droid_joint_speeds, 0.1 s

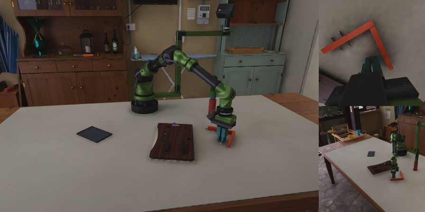R joints -23 57 22 68 -41 70 -100, 448 313 13, 0 0 -100, 79 61 1, 11. Camera 1257 -93 507, -92 14 -36, 15 99 0

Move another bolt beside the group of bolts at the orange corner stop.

[0.00, 0.00, 0.00, 0.00, 0.00, 0.00, 0.00, 0.91]
